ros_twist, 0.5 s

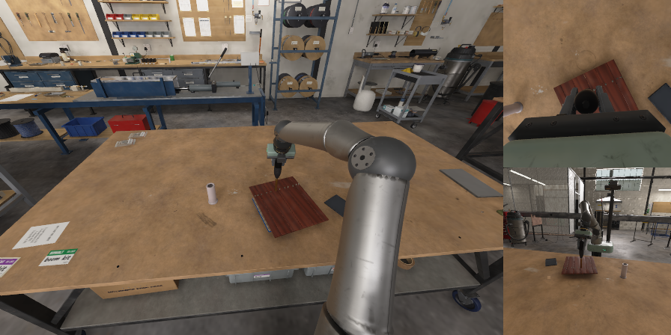R 706 -43 962, 42 -5 -91, -11 -99 0, 33. Base. Camera 19 142 1457, 80 -7 -60, -9 -100 0

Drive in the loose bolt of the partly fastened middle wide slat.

twist: {linear: {x: 0.000, y: 0.001, z: -0.001}, angular: {x: 0.00, y: 0.00, z: 0.00}}
gripper: {position: 0.001}
cmd_vel: {linear: {x: 0.000, y: 0.000}, angular: {z: 0.000}}
